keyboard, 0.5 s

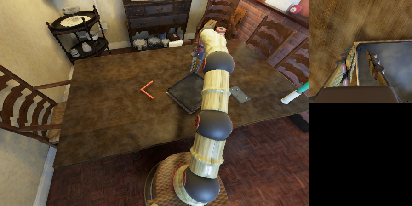R 321 666 792, 0 100 0, 64 0 -77, 29. Base. Camera 1514, 0 82 57, 100 0 0

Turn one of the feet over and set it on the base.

> a1 r8 s1 z3
